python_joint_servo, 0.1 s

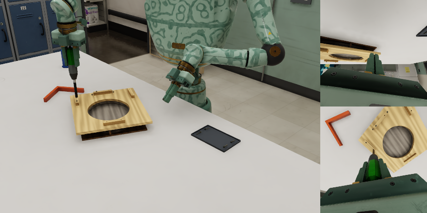R joints 77 51 -78 94 113 -108 69, 494 -293 979, -1 0 -100, -15 99 0, 30. L joints 26 32 -72 118 14 -77 66, 387 47 847, 65 -29 -70, 55 82 16, 2. Torso joints 381. Base. Camera 1433 482 1402, -81 -36 -46, -40 91 0
right.servo_j([1.350, 0.883, -1.364, 1.641, 1.979, -1.891, 1.198])
right.gripper.move(0.030)
left.servo_j([0.448, 0.557, -1.252, 2.062, 0.239, -1.341, 1.146])
left.gripper.move(0.002)
torso.move(0.381)
base.move(0.000, 0.000, 0.000)

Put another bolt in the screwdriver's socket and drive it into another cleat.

right.servo_j([1.388, 0.855, -1.369, 1.623, 2.065, -1.930, 1.228])
right.gripper.move(0.016)
left.servo_j([0.448, 0.558, -1.253, 2.060, 0.239, -1.340, 1.146])
left.gripper.move(0.000)
